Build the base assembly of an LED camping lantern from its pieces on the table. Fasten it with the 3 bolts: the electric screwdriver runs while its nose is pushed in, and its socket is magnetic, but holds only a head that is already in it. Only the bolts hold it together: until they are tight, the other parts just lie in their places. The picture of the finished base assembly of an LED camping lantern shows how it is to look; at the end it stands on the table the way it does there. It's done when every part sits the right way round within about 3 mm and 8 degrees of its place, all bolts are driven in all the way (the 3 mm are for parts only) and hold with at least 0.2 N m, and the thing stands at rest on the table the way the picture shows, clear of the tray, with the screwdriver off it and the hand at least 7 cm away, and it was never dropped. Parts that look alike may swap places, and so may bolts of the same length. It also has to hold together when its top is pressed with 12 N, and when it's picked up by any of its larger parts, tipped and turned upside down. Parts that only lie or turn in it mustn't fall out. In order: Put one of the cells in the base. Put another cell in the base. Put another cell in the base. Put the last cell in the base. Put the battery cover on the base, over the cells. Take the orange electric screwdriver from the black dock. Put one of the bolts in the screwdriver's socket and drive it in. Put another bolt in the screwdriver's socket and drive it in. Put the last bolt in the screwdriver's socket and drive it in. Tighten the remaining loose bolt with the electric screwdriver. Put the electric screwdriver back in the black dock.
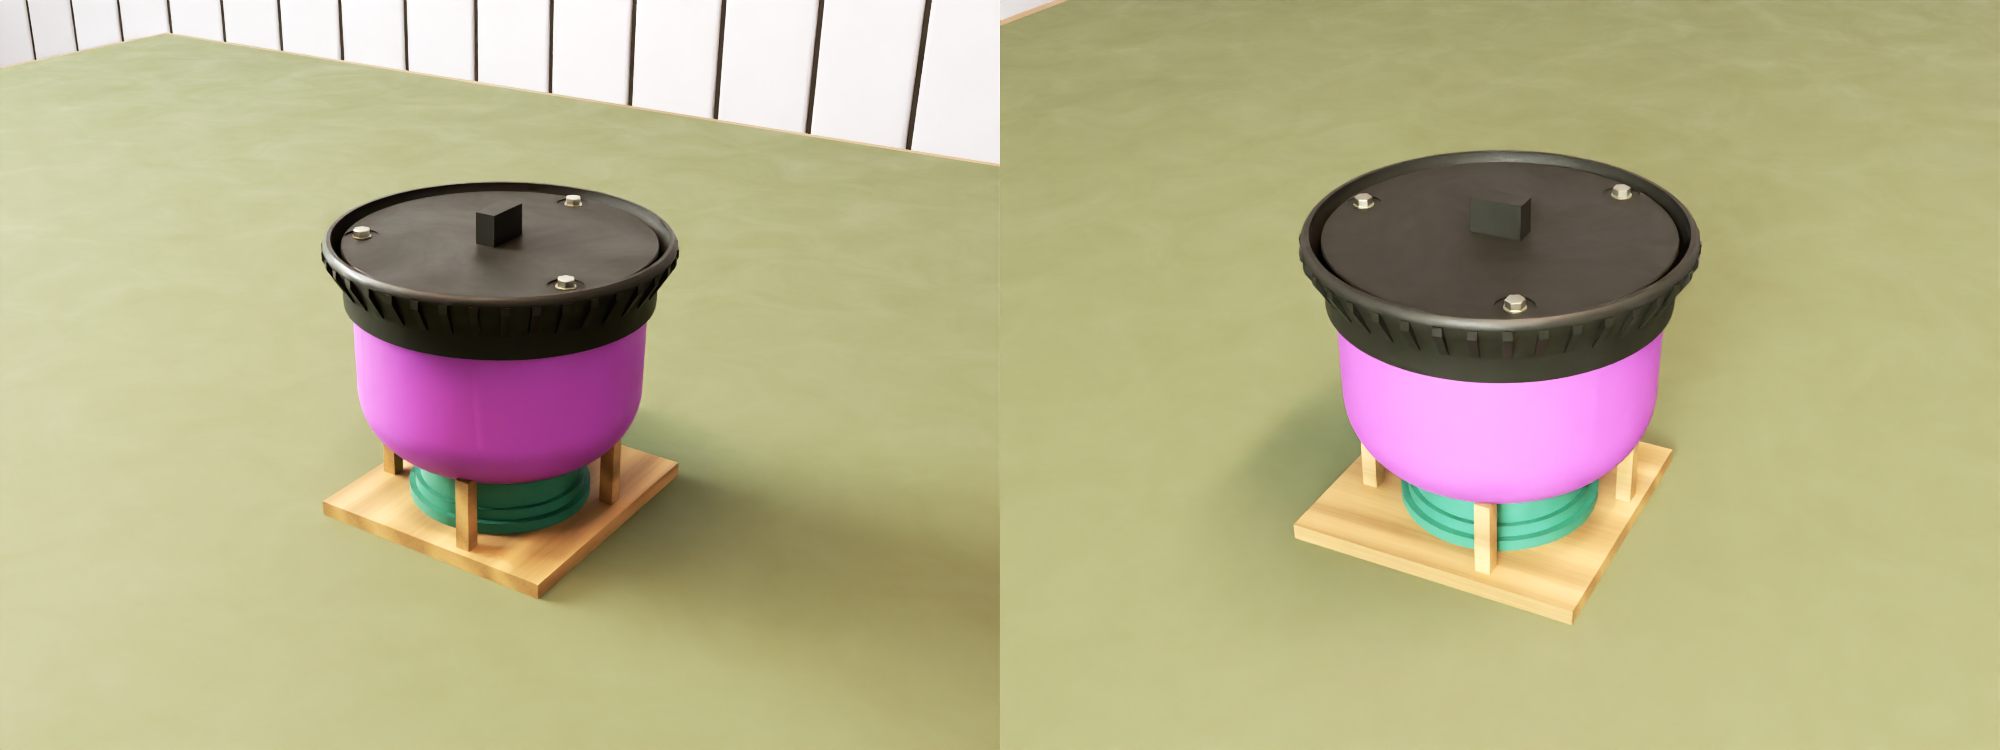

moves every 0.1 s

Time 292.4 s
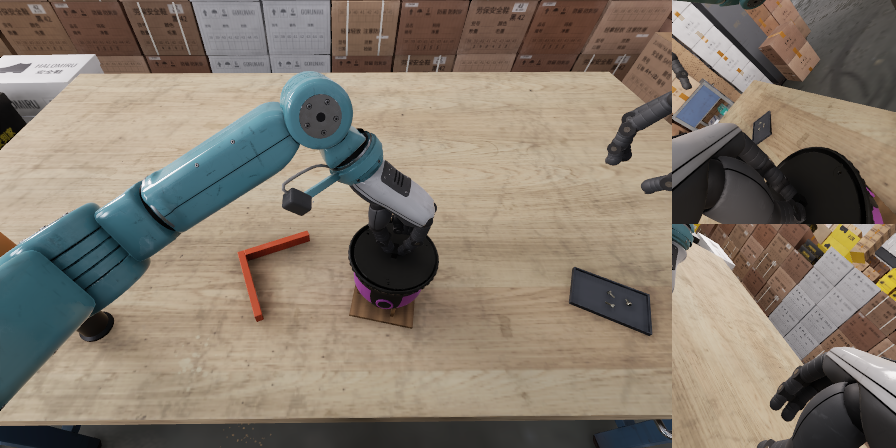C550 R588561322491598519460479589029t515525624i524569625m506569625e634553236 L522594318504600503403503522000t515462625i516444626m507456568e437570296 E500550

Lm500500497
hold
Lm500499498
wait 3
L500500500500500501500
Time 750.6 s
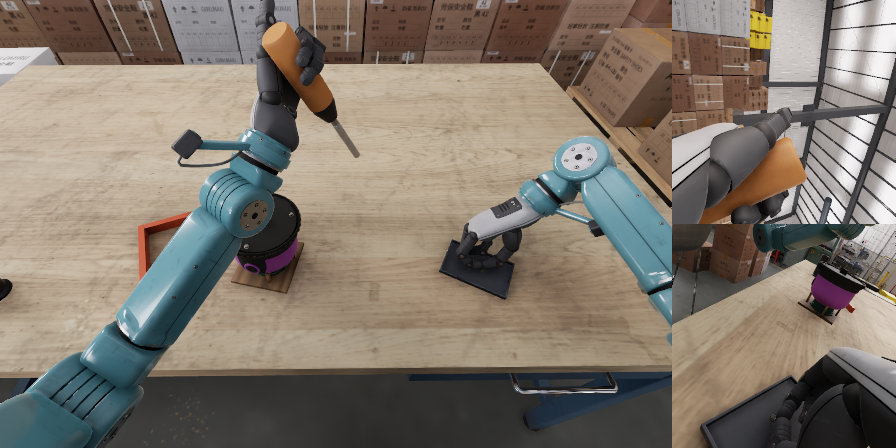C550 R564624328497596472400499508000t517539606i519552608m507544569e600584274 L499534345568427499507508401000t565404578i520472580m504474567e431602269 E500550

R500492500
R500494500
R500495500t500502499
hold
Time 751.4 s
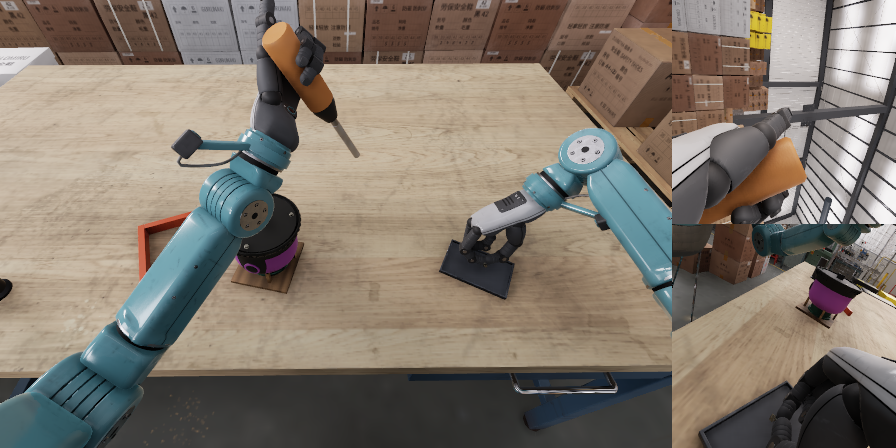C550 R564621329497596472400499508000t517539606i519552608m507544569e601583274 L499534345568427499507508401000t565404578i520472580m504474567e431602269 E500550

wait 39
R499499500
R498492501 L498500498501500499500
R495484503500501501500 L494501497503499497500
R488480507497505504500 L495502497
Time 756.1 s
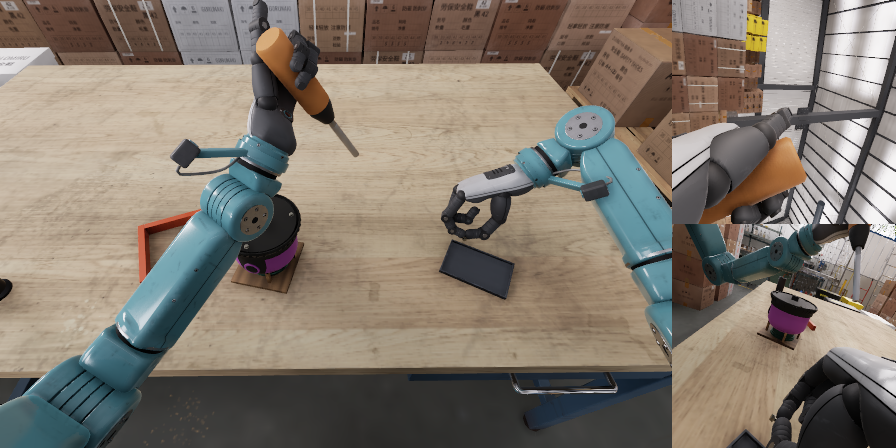C550 R552610335477590463404487527000t517539606i519552608m507544569e595582279 L497534344566425498508510401000t565404578i520472580m504474567e430602268 E500550

R474490514490512510500
R475490515490512510500
R476491515489512509500
R476492514488512509500
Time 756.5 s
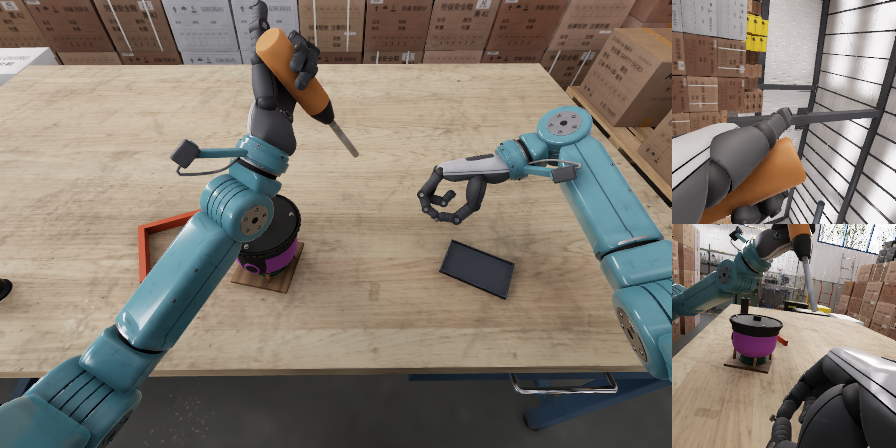C550 R541606341458579455413480545000t517539606i519552608m507544569e588581283 L497534344566425498508510401000t565404578i520472580m504474567e431602268 E500550

R476492513488511509500
R477492513488511508500
R477492514488511508500
R477493513488511508500t501502499
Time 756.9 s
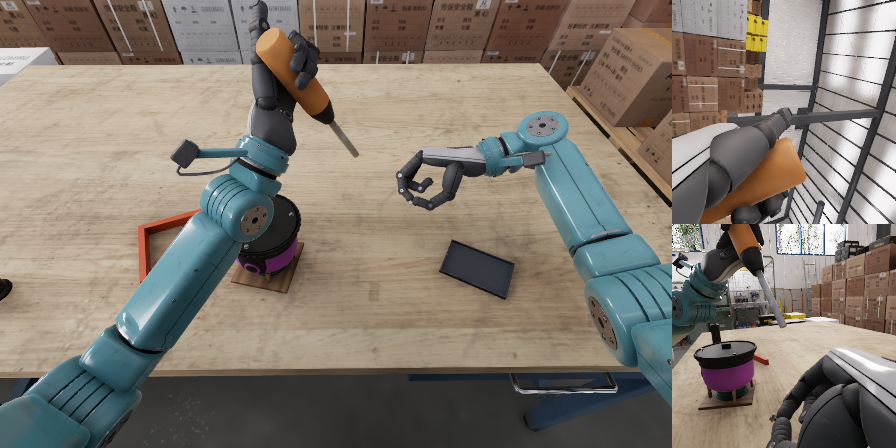C550 R530602346442564450424480562000t517539606i519552608m507544569e582581286 L497534344566425498508510401000t565404578i520472580m504474567e431602268 E500550

R477493512488510508500
R477492512487510507500
R477491512487510507500
R478491512486511507500
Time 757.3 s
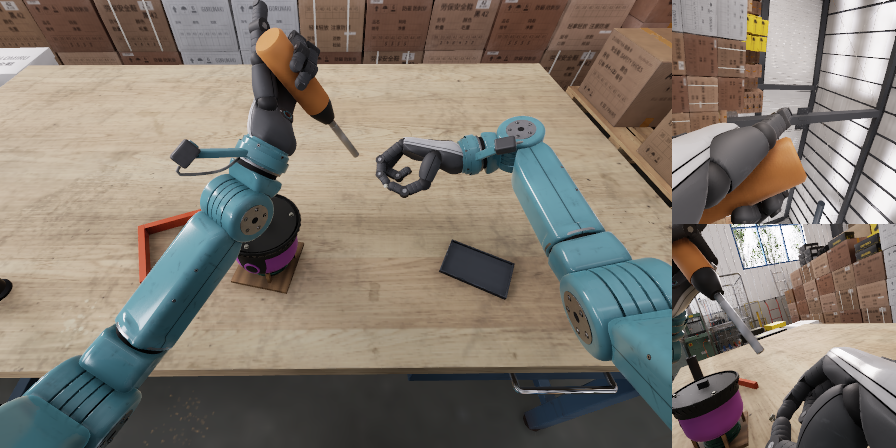C550 R520598351428547448436486576000t518539606i519552608m507544569e576581288 L497534344566425498508510401000t565404578i520472580m504474567e431602268 E500550

R479491511486511508500t500502499
R480489510487510508500
R481487509487509507500
R486486506488508506500
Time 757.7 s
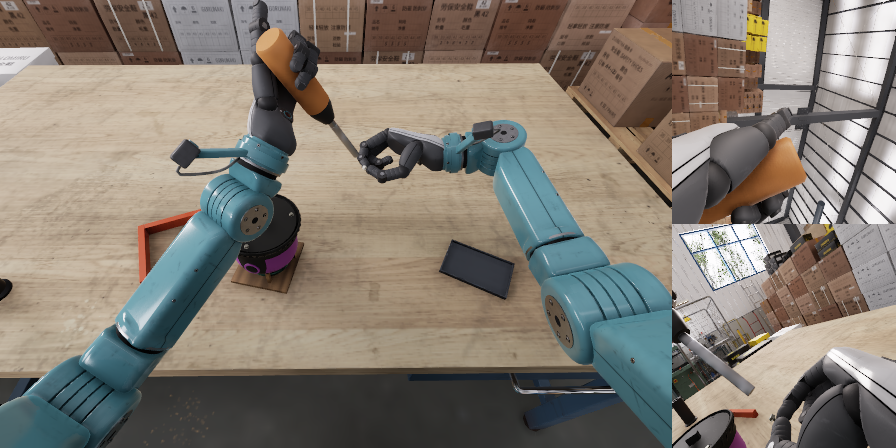C550 R511592356417529452448496586000t518539606i519552608m507544569e571583288 L497534344566425498508510401000t565404578i520472580m504474567e430602268 E500550

R493487503490507505500
R498491501
R500496500498502501500
hold
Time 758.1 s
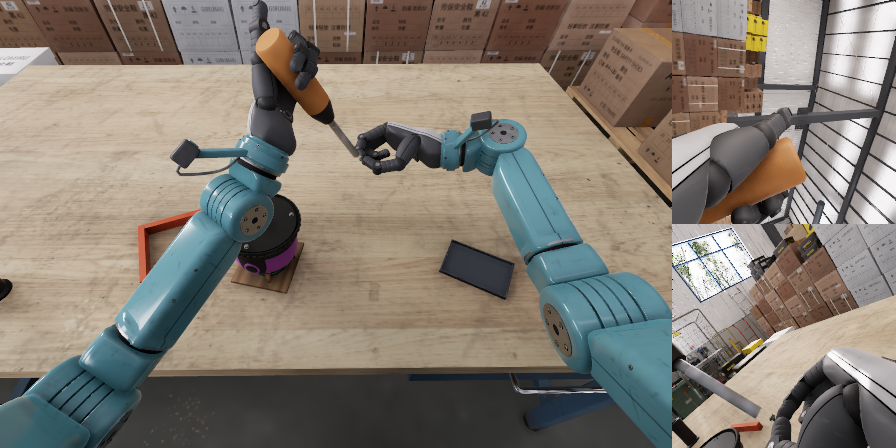C550 R510589356414522454453500588000t518539606i519552608m507544569e571585286 L497534344566425498508510401000t565404578i520472580m504474567e430602268 E500550

hold
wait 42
R499499499t500506497i501495498
R498498498t501510494i502491495m500500498
R498497497t501512492i502489493m500500497
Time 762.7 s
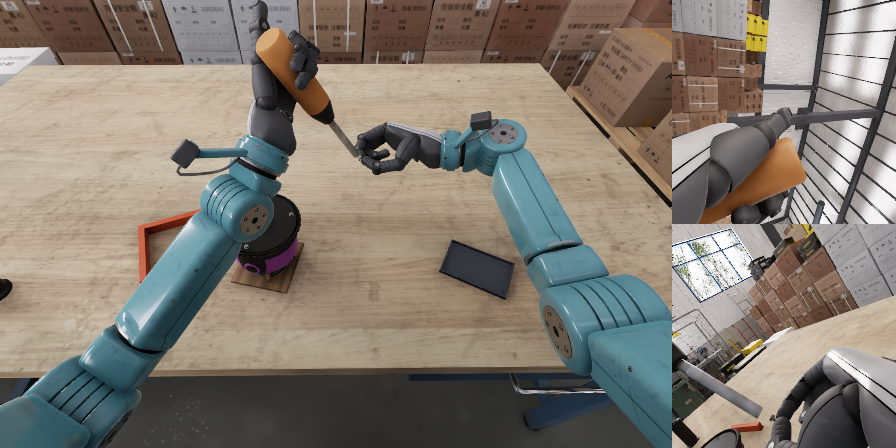C550 R510588356414522454453500588000t517539606i519551608m507544568e571586286 L497534344566425498508510401000t565404578i520472580m504474567e430602268 E500550

R498496498
R498497499t501513492m500500497
Ri502489493
Rm500501498
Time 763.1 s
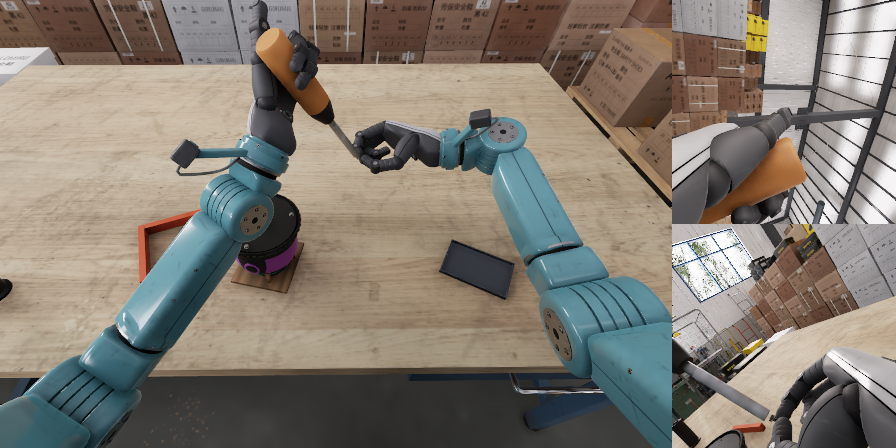C550 R509587355414522454453500588000t517539606i520551608m507544564e571586285 L497534344566425498508510401000t565404578i520472580m504474567e430602268 E500550

R500500499
Rt503512492
hold
Rm500500499
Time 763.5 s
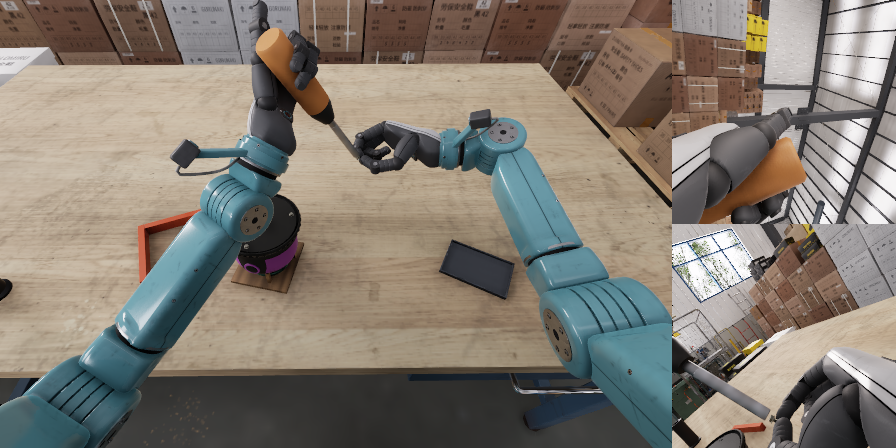C550 R509587355414522454453500588000t516539606i519551608m507545563e571586285 L497534344566425498508510401000t565404578i520472580m504474567e430602268 E500550

hold
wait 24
Rt504512493
hold
hold
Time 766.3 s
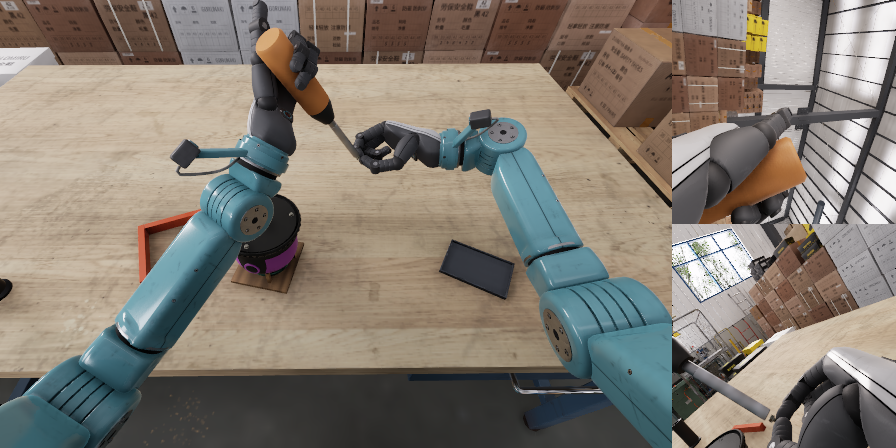C550 R509587355414522454453500588000t517539606i519551608m507545562e571586285 L497534344566425498508510401000t565404578i520472580m504474567e430602268 E500550

hold
hold
hold
hold
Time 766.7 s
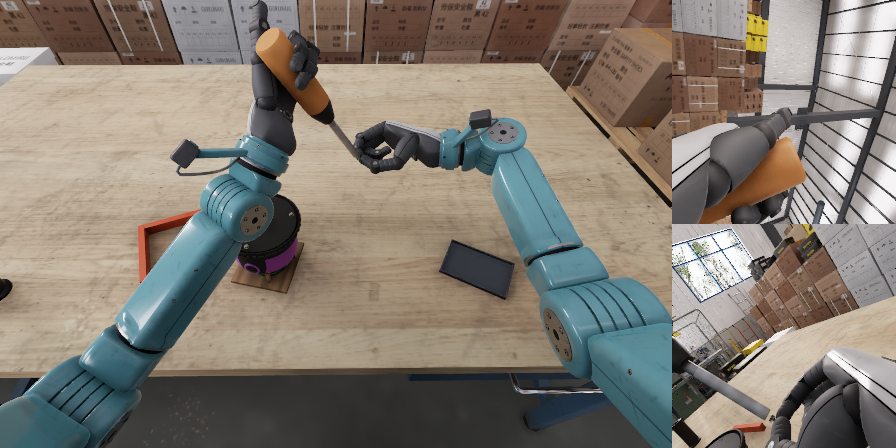C550 R509587355414522454453500588000t518539606i519551608m507545562e571586285 L497534344566425498508510401000t565404578i520472580m504474567e430602268 E500550

hold
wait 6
Rt502513492
hold
hold
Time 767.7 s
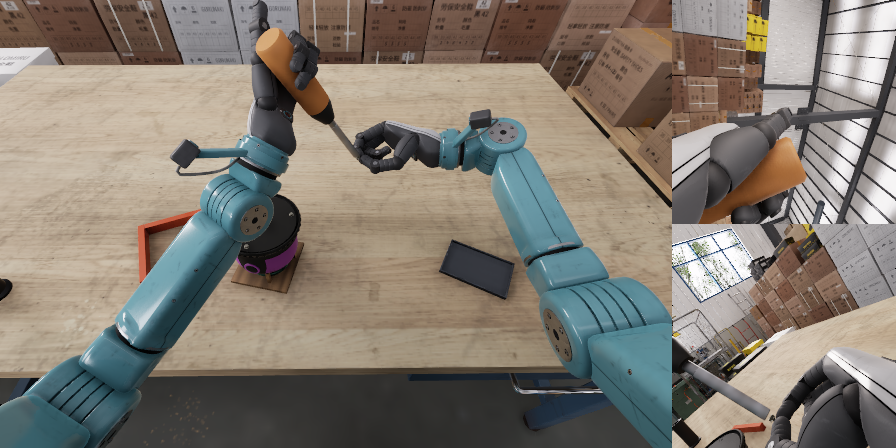C550 R509587355414522454453500588000t518539606i519551608m507545562e571586285 L497534344566425498508510401000t565404578i520472580m504474567e430602268 E500550

hold
hold
hold
hold
hold
hold
hold
hold
hold
hold
hold
hold
hold
hold
hold
hold
hold
hold
hold
Ri503489492
hold
hold
hold
hold
hold
hold
Rt501512493
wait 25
R500499500
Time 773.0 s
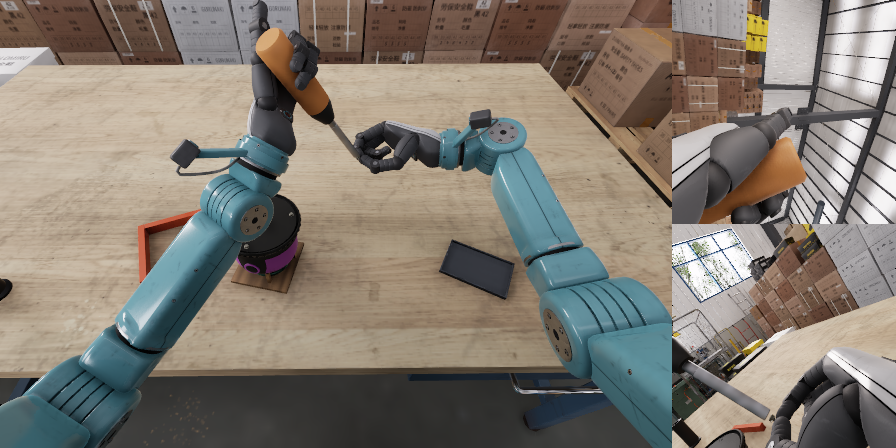C550 R509587355414522454453500588000t518539606i519551608m507545562e571586285 L497534344566425498508510401000t565404578i520472580m504474567e430602268 E500550

R500498500
R499497500
R499497499
R498497499
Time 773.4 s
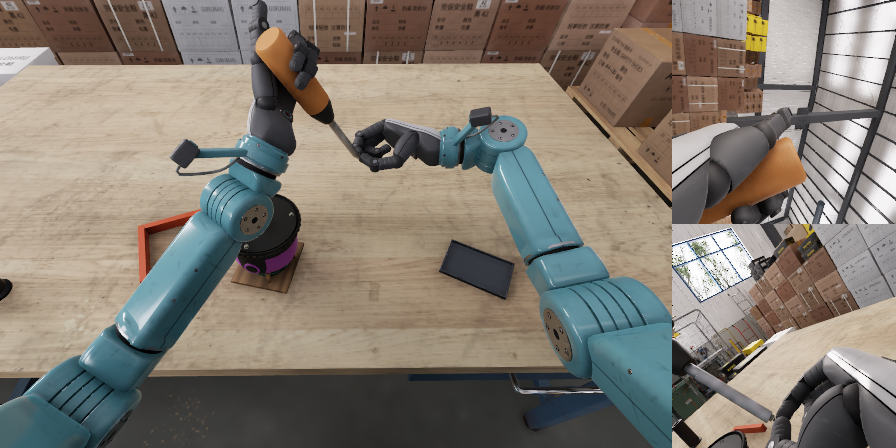C550 R509586355414522454453500588000t518539606i519551608m507545562e571586285 L497534344566425498508510401000t565404578i520472580m504474567e430602268 E500550

R498496499
R498496499
R498496499i503488492
R498496499
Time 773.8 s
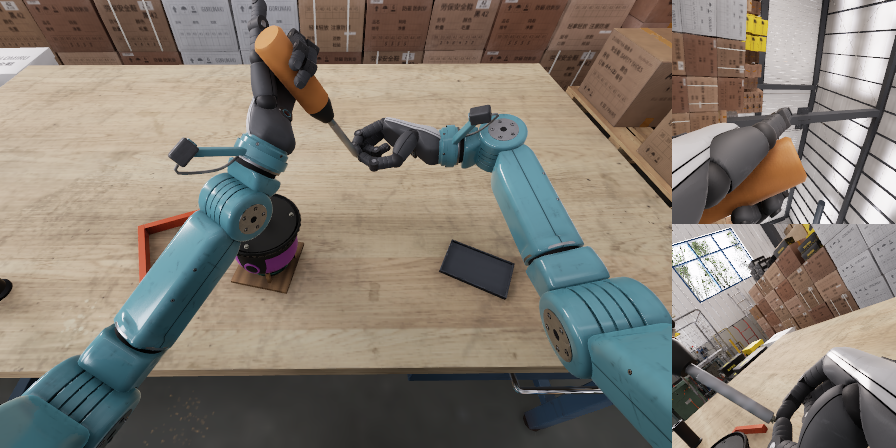C550 R509586355414522454453500588000t516539606i519551608m507545562e571586285 L497534344566425498508510401000t565404578i520472580m504474567e430602268 E500550

R498495499
R498495499
R497495498
R498496499501500499500
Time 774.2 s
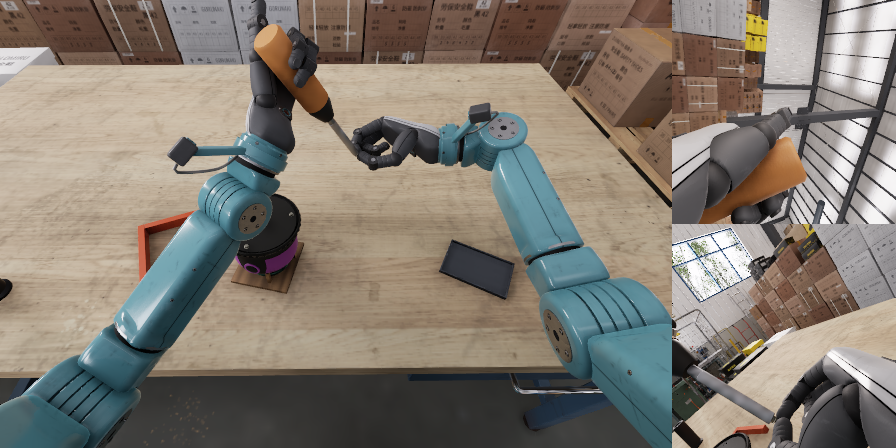C550 R508585355414523455453501588000t516540606i519551608m507545562e571587285 L497533344566425498508510401000t565404578i520472580m504474567e430602268 E500550

R498496499502500498500
R499496500503500496500
R499496500503500495500
R499495500503500494500e507495502
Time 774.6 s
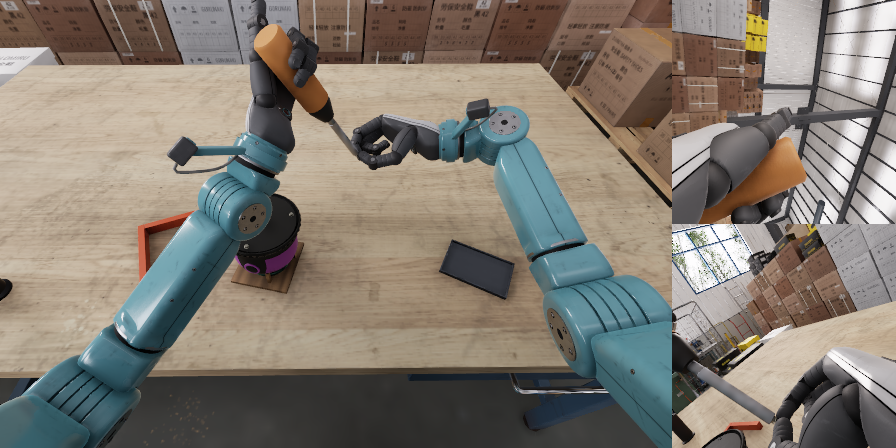C550 R508585355415529455454501589000t516540606i519551608m507545562e572586285 L497533344566425498508510401000t565404578i520472580m504474567e430602268 E500550

R499495499503500495500t503512493
R499495499503499496500
hold
R499497500
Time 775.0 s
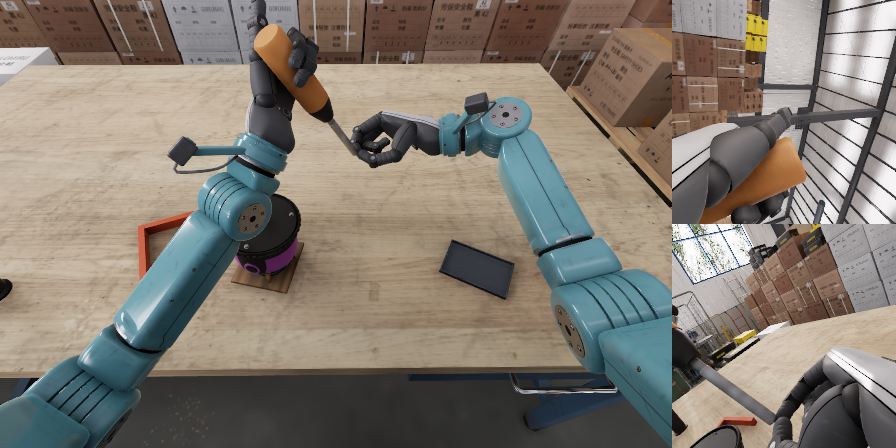C550 R508585355417535456453501588000t517540606i519551608m507545562e574585286 L497533344566425498508510401000t565404578i520472580m504474567e430602268 E500550

R500500500499500502500
R500501500499500504500
R500502500498500505500
R500502500497500506500
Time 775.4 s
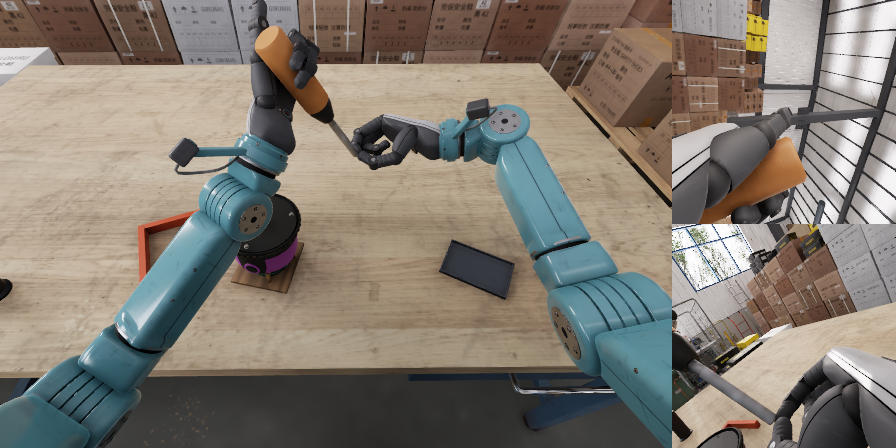C550 R509586355415529455453500588000t517540606i519551608m507545562e573585286 L497534344566425498508510401000t565404578i520472580m504474567e430602268 E500550

R500502500497500506500
R500501500497500505500
hold
R500500500500500501500
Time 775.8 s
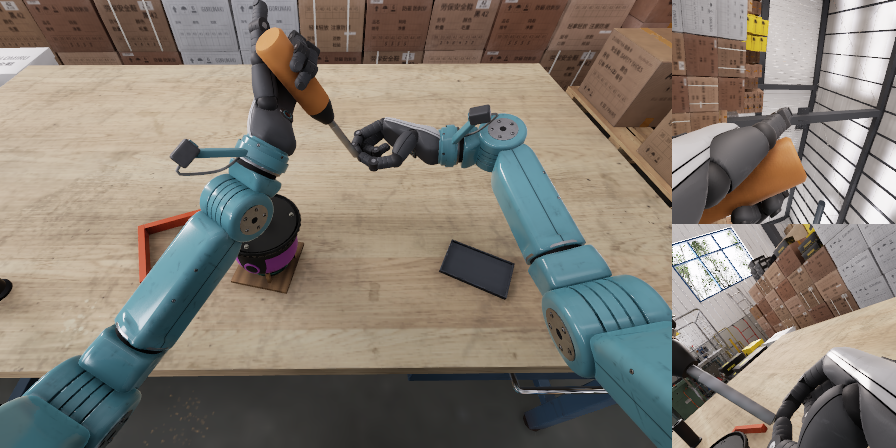C550 R508586355414523454453500588000t517540606i519551608m507545562e572586285 L497534344566425498508510401000t565404578i520472580m504474567e430602268 E500550

hold
hold
hold
hold
hold
hold
hold
hold
hold
hold
Rt503512493
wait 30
Rt504512493
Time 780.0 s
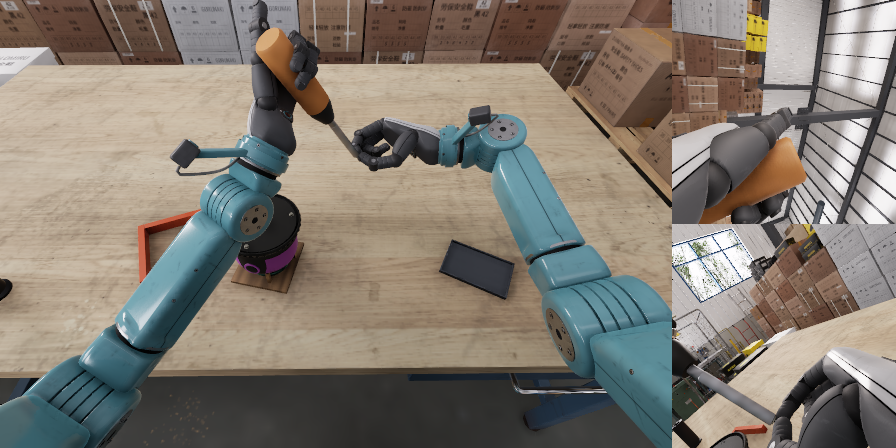C550 R508586355414523455453500588000t517540606i519551608m507545562e572586285 L497534344566425498508510401000t565404578i520472580m504474567e430602268 E500550

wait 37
Ri503488491
hold
hold
hold
hold
hold
Rt502512493
hold
hold
hold
hold
hold
hold
hold
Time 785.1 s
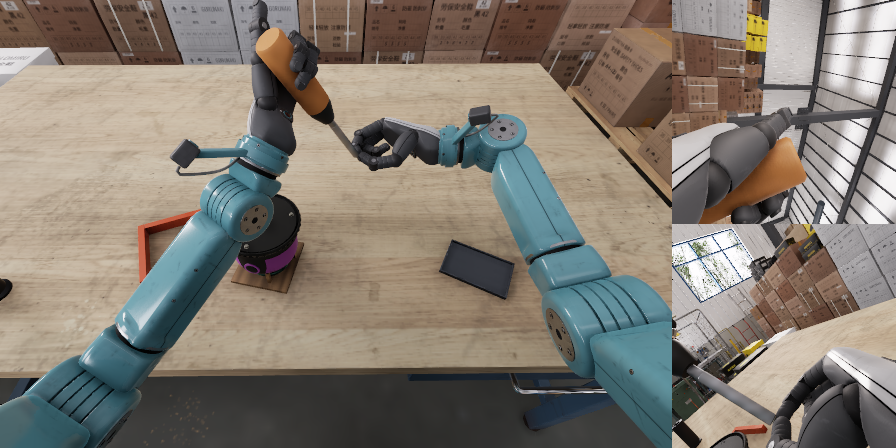C550 R508586355414523455453500588000t517540606i519551608m507545562e572586285 L497534344566425498508510401000t565404578i520472580m504474567e430602268 E500550

Rt502507496i502493495
R501501500t500501499i500499499
Rt500499500i500501500
Rt499498500
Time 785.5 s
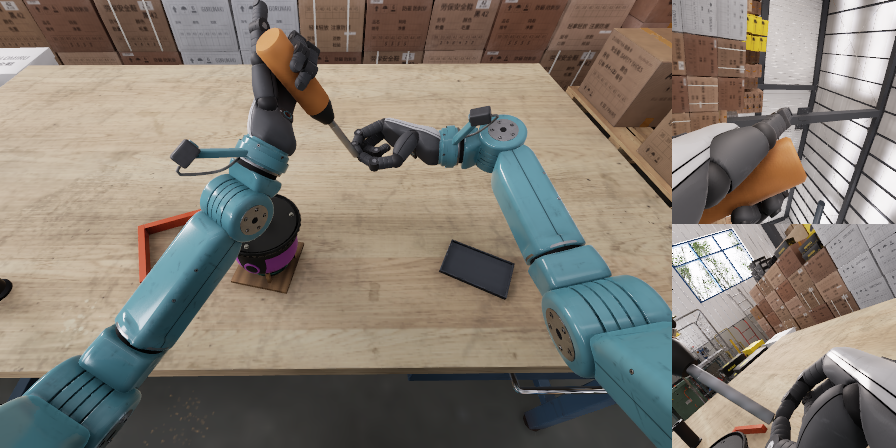C550 R509586355414523454453500588000t518539606i520552608m507545562e572586285 L497534344566425498508510401000t565404578i520472580m504474567e430602268 E500550

Rt499497500i499503501
Rt500497500i499504500m500500501
Rt500494501i498509500m500499505
Rt500496500i499507499m500498507
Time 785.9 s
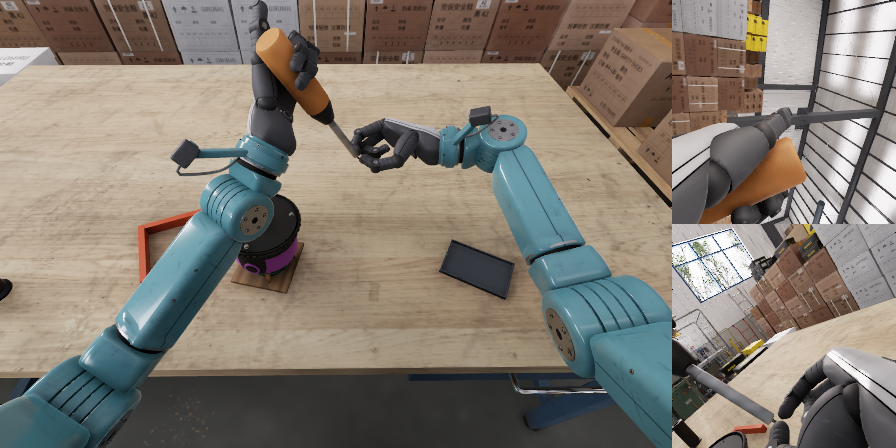C550 R509586355414523454453500588002t517534607i518558608m507544566e572586285 L497534344566425498508510401000t565404578i520472580m504474567e430602268 E500550

Rt500498500m499498507
Rm499500506
Rm500501505
Rm500500502
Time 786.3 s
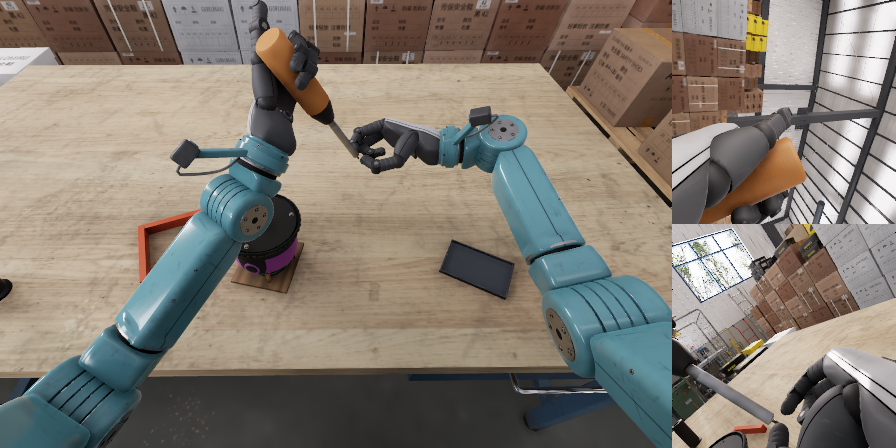C550 R509586355414523455453500588004t517533607i518561608m506543573e572586285 L497534344566425498508510401000t565404578i520472580m504474567e430602268 E500550

R501501500m500501502
R502503500
R504505502
R507507504
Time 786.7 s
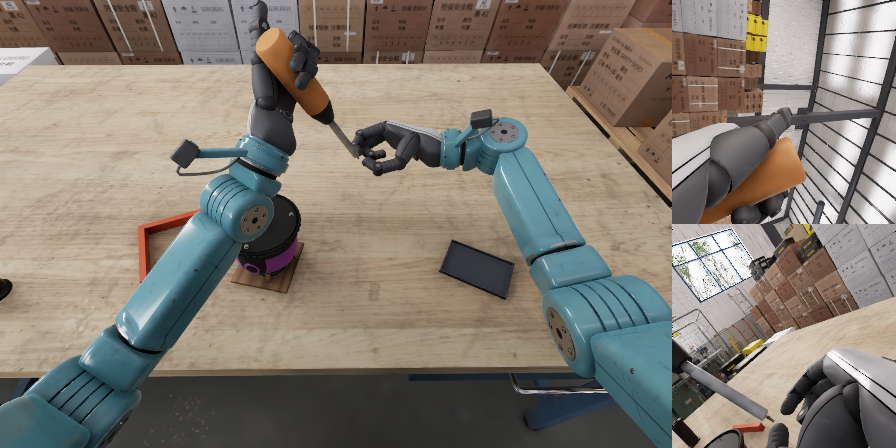C550 R510588356414523454453500588004t517533607i518561608m506544574e572586286 L497534344566425498508510401000t565404578i520472580m504474567e430602268 E500550

R510507506
R515506508
R514504507501499498500 L497498499500500502500
R504501502505498494500 L489494498498499505500
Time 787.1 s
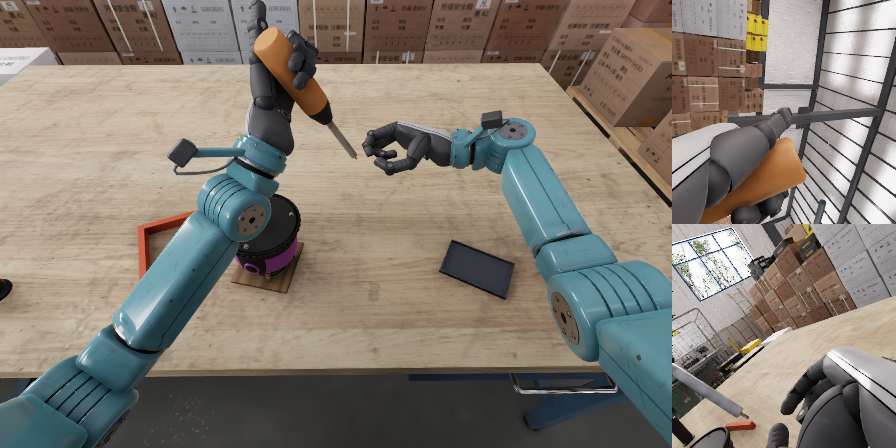C550 R515590359415525454453500588004t517533607i518561608m506544574e573582288 L496534344567426498508510401000t565404578i520472580m504474567e430602268 E500550

R492499496509497490500 L481492498495499509500
R486497494512497488500 L476495499493498513500
R485497494512497487500 L475499500492498515500
R486498495512496487500 L475501500492498515500
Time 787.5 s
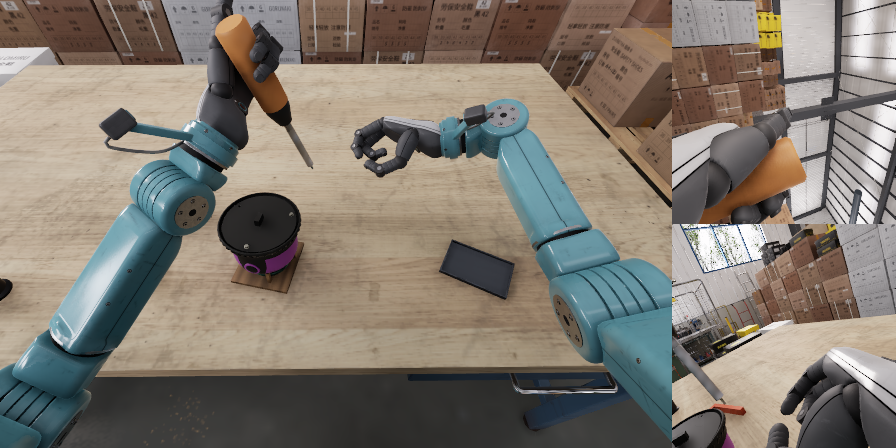C550 R510590357423546456448494585004t517533607i518561608m506544574e573582288 L487533344579440507510501400000t565404578i520472580m504474567e418600266 E500550

R486498494513496488500 L475503500492498516500
R486498494514496488500 L474507500492498516500
R486498494514496488500 L476511500492498515500
R485497494513496489500 L480514501493498513500
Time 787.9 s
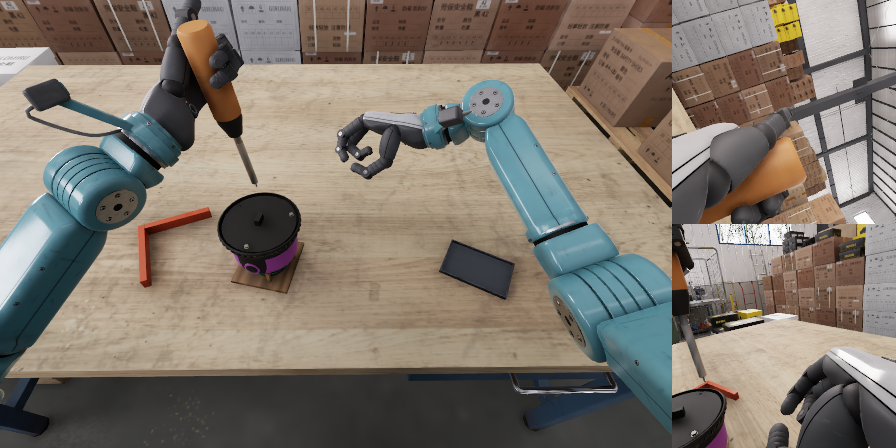C550 R505590355436567463441488580004t517533607i518561608m506544574e573582289 L477538345590459516513492401000t565404578i520472580m504474567e400593264 E500550

R485497494513496489500 L486515501495499510500
R485498493514496489500 L492515500
R485498493514495489500 L497511500499500502500
R485498493514495490500 L500506500
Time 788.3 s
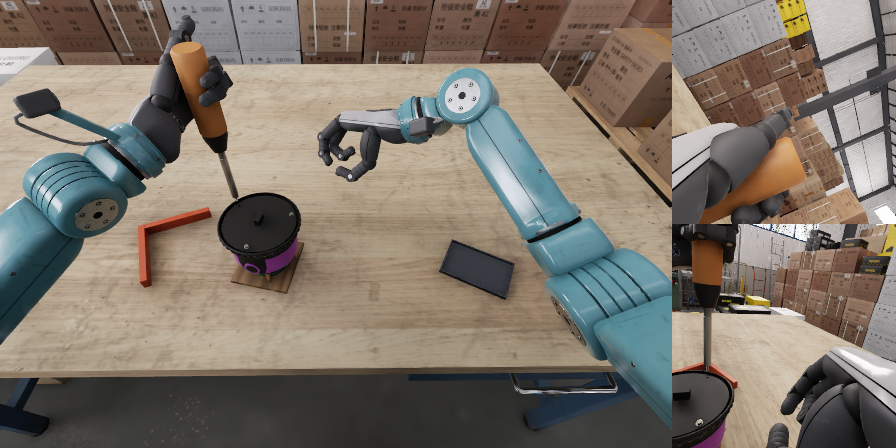C550 R499590352448581473435483574004t517533607i518561608m506544574e573581289 L474544345592466517515489402000t565404578i520472580m504474567e393589261 E500550

R485498494515495490500
R485499493515495491500 L500499500500500501500
R485499493515495491500 L500499500
R485499492515495491500
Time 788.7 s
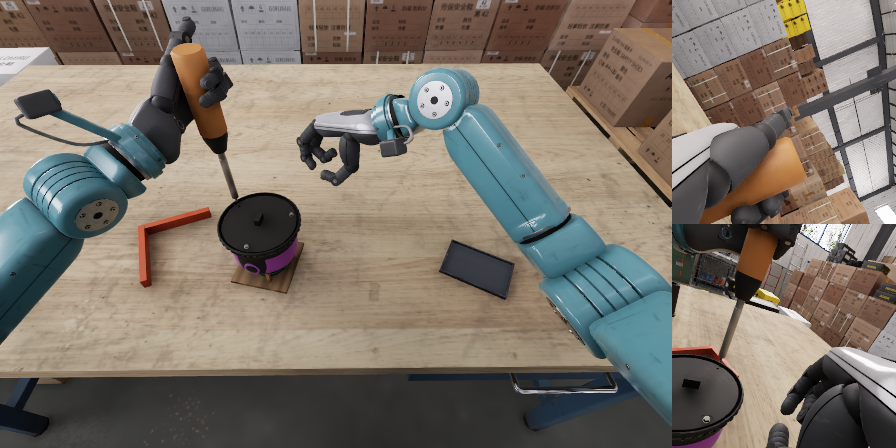C550 R494590350462592489427478565004t517533607i518561608m506544574e571580290 L474544345592466518515489402000t565404578i520472580m504474567e393589261 E500550

R485499492515494491500
R485500492514494491500
R486500493514495492500
R488500494512495494500
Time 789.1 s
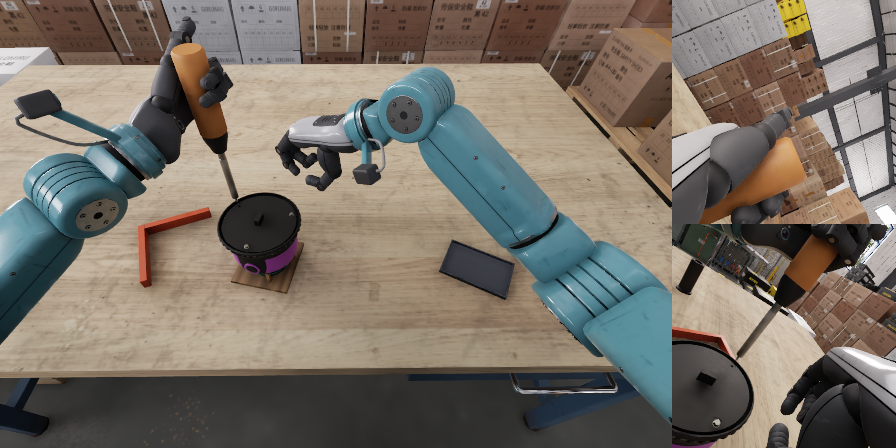C550 R487590348475597508419475552004t517533607i518561608m506544574e569580290 L474544345592466518515489402000t565404578i520472580m504474567e393589261 E500550

R492499496508496496500
R496500498504498498500
hold
hold
hold
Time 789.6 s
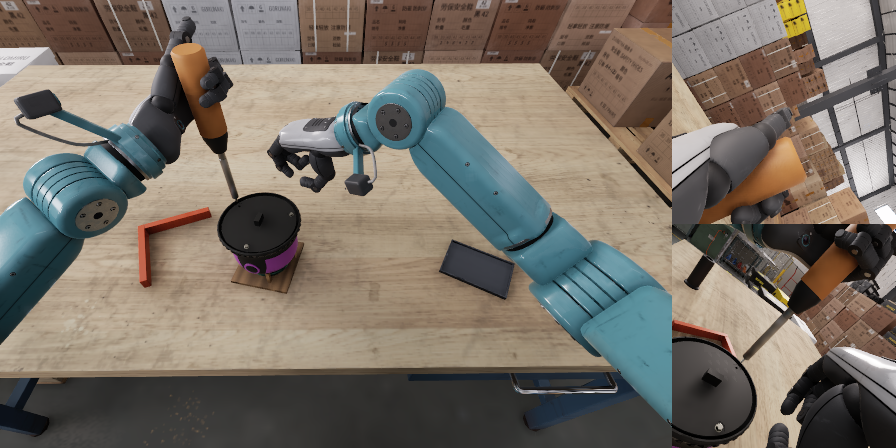C550 R486590347478597513416474548004t517533607i518561608m506544574e568580291 L474544345592466518515489402000t565404578i520472580m504474567e393589261 E500550

hold
hold
hold
hold
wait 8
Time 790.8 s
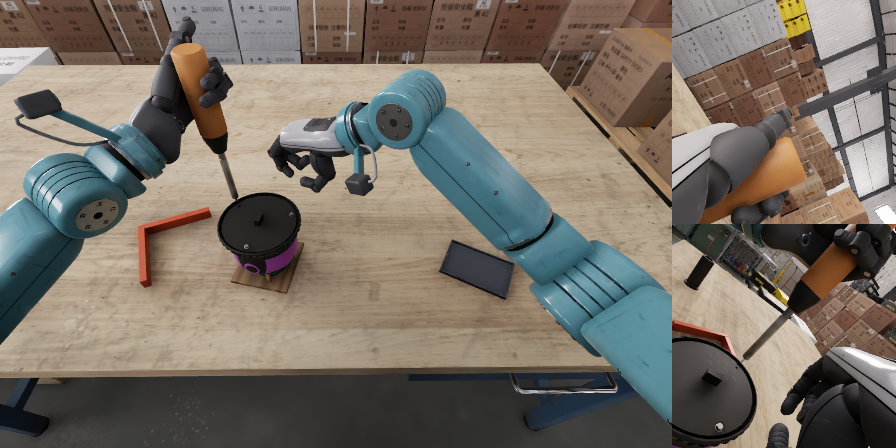C550 R486590347478597513417474549004t517533607i518561608m506544574e569580291 L474544345592466518515489402000t565404578i520472580m504474567e393589261 E500550

hold
hold
hold
hold
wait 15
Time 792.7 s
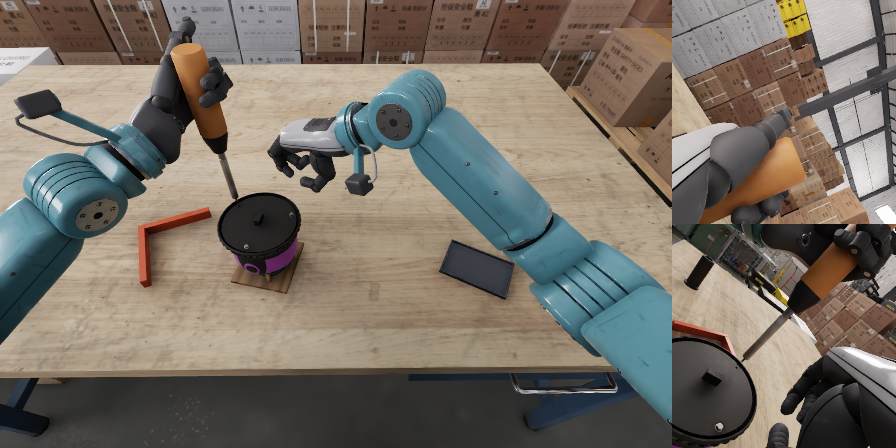C550 R486590347478597513417474549004t517533607i518561608m506544574e569580291 L474544345592466518515489402000t565404578i520472580m504474567e393589261 E500550

hold
hold
hold
hold
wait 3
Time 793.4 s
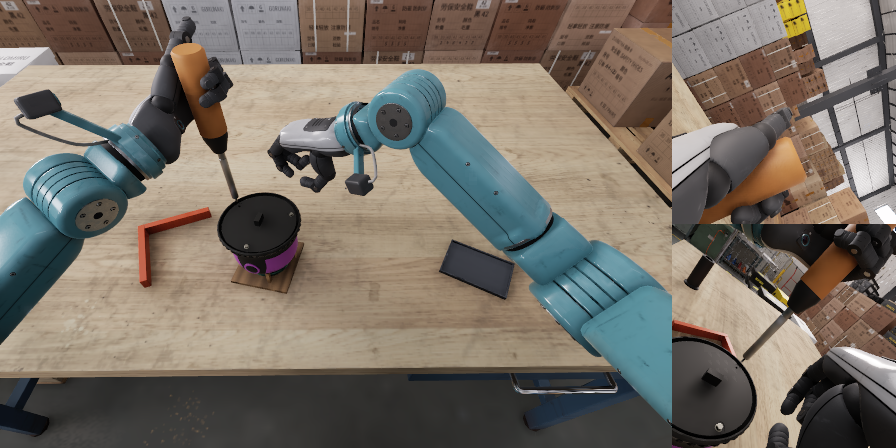C550 R486590347478597513417474549004t517533607i518561608m506544574e569580291 L474544345592466518515489402000t565404578i520472580m504474567e393589261 E500550

hold
L500500499
L501503500
L501505500
L501506500
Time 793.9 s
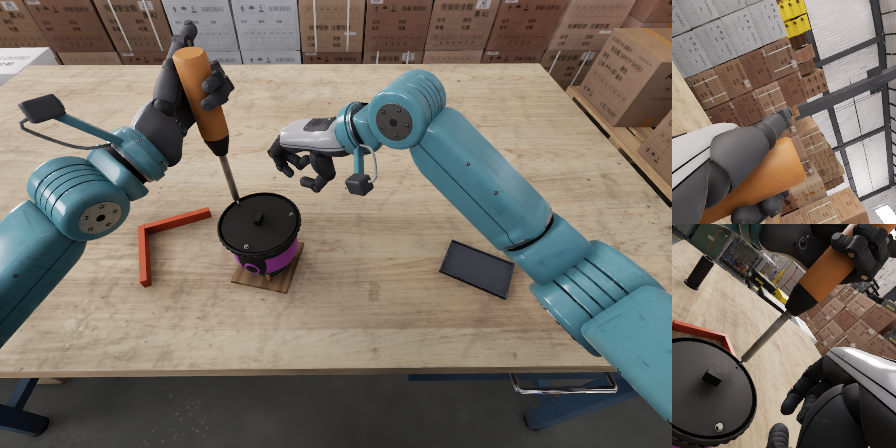C550 R486590347478597513417474549004t517533607i518561608m506544574e569580291 L474546345592466518515489402000t565404578i520472580m504474567e393589260 E500550

L500504500
L500502500
hold
hold
